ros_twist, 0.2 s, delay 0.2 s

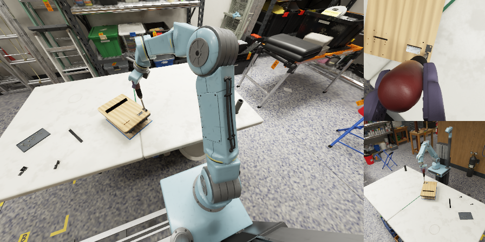R 621 190 303, 26 40 -88, 84 -54 0, 34. Base. Camera 11 159 676, 59 -21 -78, -34 -94 0

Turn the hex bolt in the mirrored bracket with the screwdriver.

twist: {linear: {x: 0.003, y: 0.005, z: 0.000}, angular: {x: 0.00, y: 0.00, z: 0.00}}
gripper: {position: 0.026}
cmd_vel: {linear: {x: 0.000, y: 0.000}, angular: {z: 0.00}}
